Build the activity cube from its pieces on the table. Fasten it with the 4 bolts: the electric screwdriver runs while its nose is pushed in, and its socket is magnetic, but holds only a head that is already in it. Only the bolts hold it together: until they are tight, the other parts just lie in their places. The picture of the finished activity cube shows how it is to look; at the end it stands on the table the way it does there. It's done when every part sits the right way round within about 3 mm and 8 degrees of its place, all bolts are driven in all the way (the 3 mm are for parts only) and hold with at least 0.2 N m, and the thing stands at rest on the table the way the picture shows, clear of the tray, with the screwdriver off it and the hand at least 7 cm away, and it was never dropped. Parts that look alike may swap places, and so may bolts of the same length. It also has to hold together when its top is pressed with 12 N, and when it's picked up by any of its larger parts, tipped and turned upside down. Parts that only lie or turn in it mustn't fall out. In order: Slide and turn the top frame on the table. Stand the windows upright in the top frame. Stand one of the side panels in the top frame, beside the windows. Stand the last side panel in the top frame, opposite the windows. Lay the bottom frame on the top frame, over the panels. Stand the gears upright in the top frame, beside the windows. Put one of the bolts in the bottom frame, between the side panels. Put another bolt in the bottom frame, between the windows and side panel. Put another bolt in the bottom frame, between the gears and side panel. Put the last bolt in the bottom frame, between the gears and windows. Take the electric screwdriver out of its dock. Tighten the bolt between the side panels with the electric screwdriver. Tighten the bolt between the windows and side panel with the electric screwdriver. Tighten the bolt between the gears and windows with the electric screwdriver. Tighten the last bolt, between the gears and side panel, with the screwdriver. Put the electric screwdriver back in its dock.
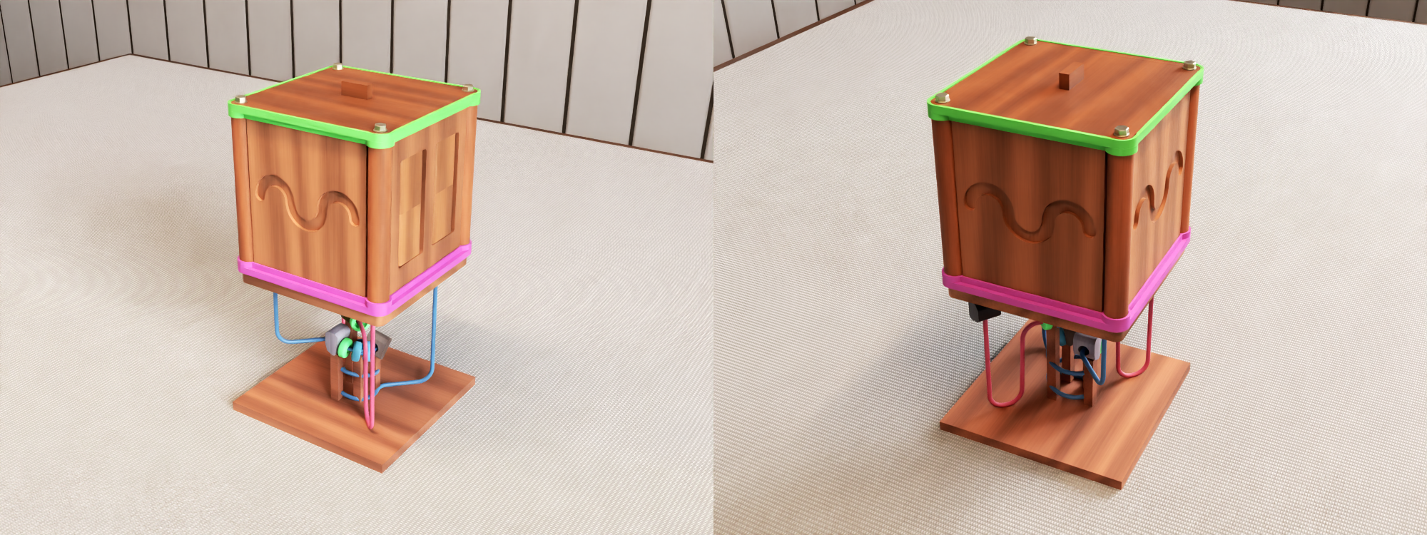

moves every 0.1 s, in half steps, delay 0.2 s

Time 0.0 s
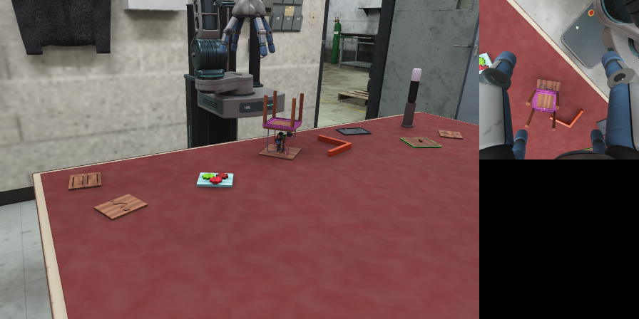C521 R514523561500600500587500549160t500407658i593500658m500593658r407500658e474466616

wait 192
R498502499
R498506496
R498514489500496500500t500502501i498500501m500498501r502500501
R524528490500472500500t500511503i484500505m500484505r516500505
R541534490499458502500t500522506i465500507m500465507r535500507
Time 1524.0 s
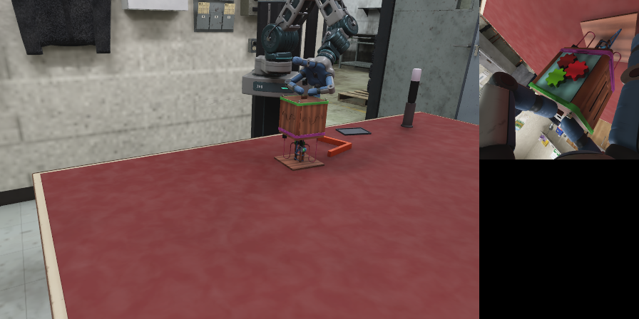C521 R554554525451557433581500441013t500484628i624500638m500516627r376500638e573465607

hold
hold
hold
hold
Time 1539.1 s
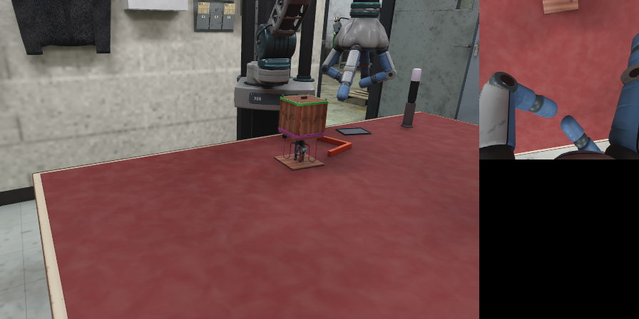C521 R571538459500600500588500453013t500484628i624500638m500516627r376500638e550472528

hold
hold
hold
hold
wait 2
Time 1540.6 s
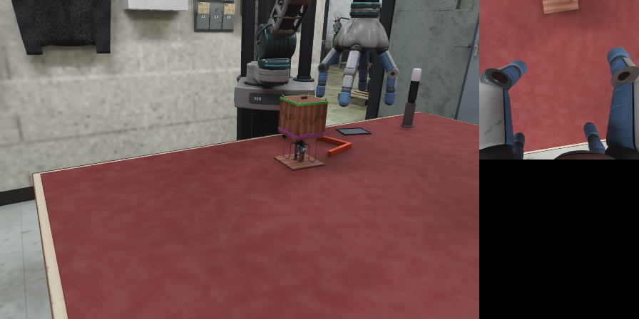C521 R571538459500600500588500453146t500417660i598500655m500582660r402500656e550472528

hold
hold
R506498509500498500500
R513496519500494500500t500505500i494500501m500495500r505500500
R527492538500488500500t500512500i487500501m500488500r512500500
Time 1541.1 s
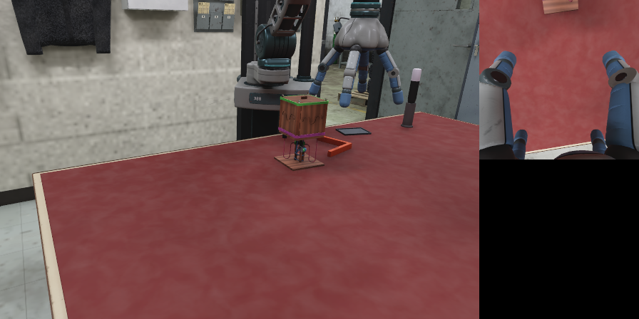C521 R571538459500600500588500453160t500407658i594500657m500593658r406500658e550472528

R537490555500484500500t500511500i488500500
R546490569500482500500t500511499i490500499m500490499r510500499
R551492577500482500500t500511499i490500499m500490499r511500499
R554492582500482500500t500511500i489500500m500489500r511500500
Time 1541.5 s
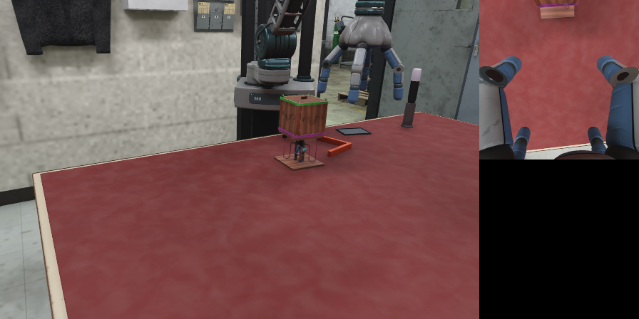C521 R575537465500600500591500459151t500416658i585500658m500585658r414500658e551467534

R556492584500484500500t500513500i488500500m500488500r512500500
R556494584503486500500t500513500i488500500m500488500r512500500
R554496582503486500500t500512500i488500500m500488500r512500500
R554496582502486501500t500512500i488500500m500488500r512500500
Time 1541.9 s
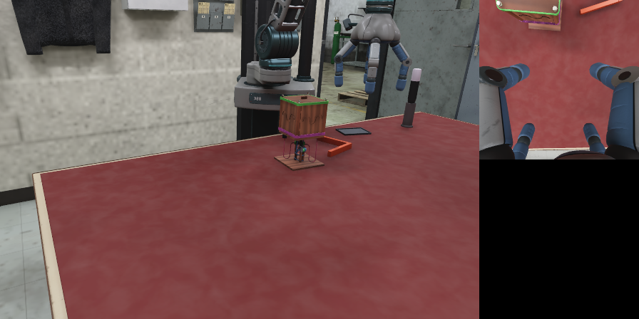C521 R588535484500600499596500472120t500432657i571500658m500571658r429500658e553459547

R554496582502488501500t500512500i488500500m500488500r512500500
R554496582503488500500t500512500i488500500m500488500r512500500
R554496580501488498500t500512500i488500500m500488500r512500500
R556498581500488500500t500511500i488500500m500488500r512500500
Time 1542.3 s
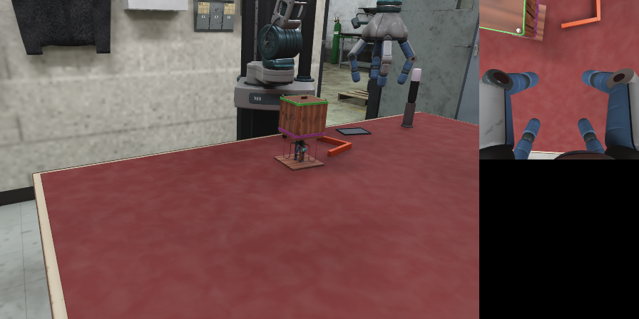C521 R601535501500600499598500482090t500448657i556500658m500557658r443500658e556456557

R554498582500490500500t500505500i488500500m500488500r512500500
R554498582502490501500t500503500i495500500m500494500r505500500
R553498581503488500500t500501500m500499500
R554498582501488498500t500506499i494500498m500494498r506500498
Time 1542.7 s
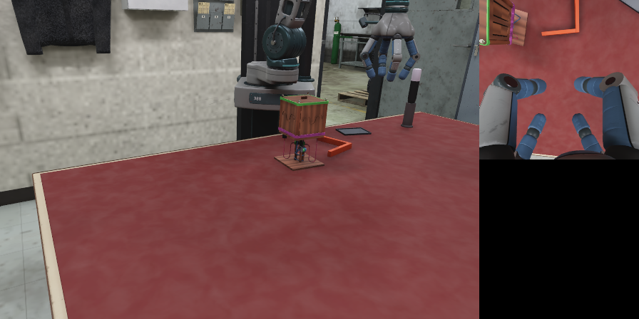C521 R613534519500600499599500490062t500461657i542500658m500542658r458500658e558454565

R554498582500490500500t500510497i486500496m500486496r514500496
R556498584500488500500t500512496i482500494m500481494r518500494
R556500584502488501500t500495501i503500501m500503501r497500501
R556500584503490500500t500491503i509500503r491500503
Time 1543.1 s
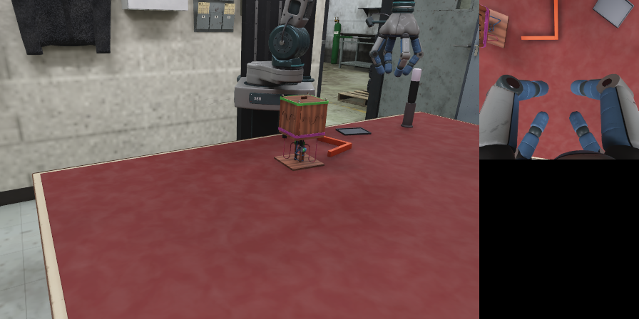C521 R625534536500600499600500498048t500467656i534500656m500534656r465500656e562453571

R556500584501490498500
R554500582500488500500
R556500581500488500500m500502501
R556500581501488498500
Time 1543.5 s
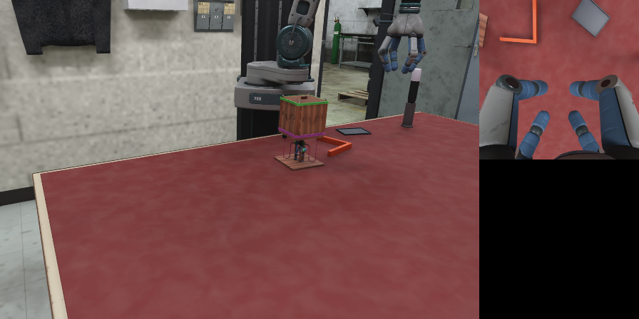C521 R635534552500600500600500505052t500464657i534500656m500535656r465500656e569453576

R553500581501488498500
R553502581500490500500
R554502582500490500500
R554502582501488498500
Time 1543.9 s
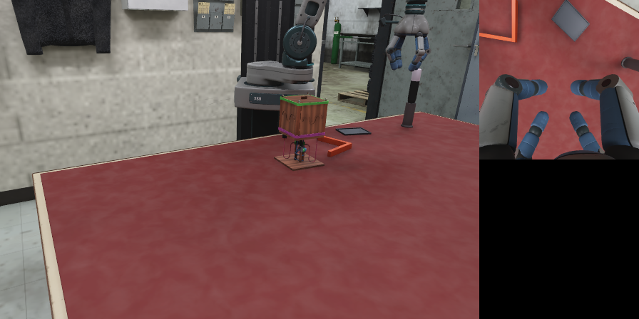C521 R649534572500600500599500515056t500463658i537500657m500538658r463500657e578454581

R553502581501486498500
R554502580500486500500
R554504582500488500500
R556504584500486497500
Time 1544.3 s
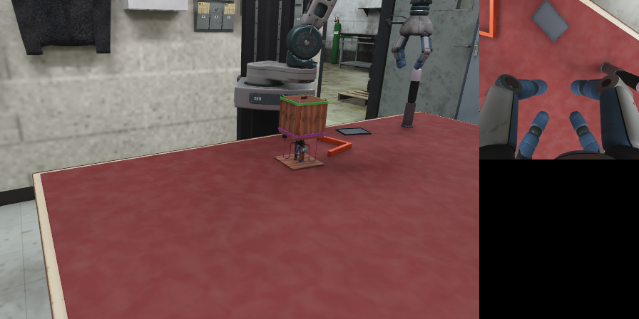C521 R661534589500600500597500524056t500462658i537500657m500538658r463500657e589457588

R554504582500484497500
R554504582501484498500
R554506580501484498500
R549508573500482500500
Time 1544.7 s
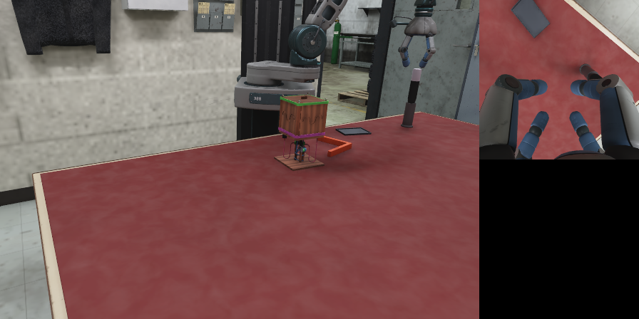C521 R673535607500600500594500534056t500462658i537500657m500538658r463500657e602461598

R543508567500482500500
R531508549500486497500
R521504529500490497500
R510500514
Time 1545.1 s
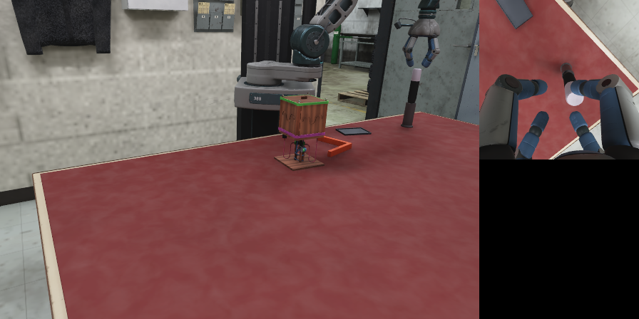C521 R683536621499600500590501544056t500462658i537500657m500538658r463500657e614469608

hold
hold
hold
hold
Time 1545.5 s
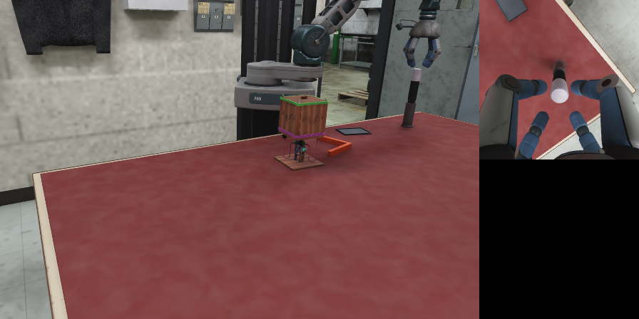C521 R687537627500600500587500550056t500462658i537500657m500538658r463500657e616471611

hold
hold
R498504499
R497510500
R497524500
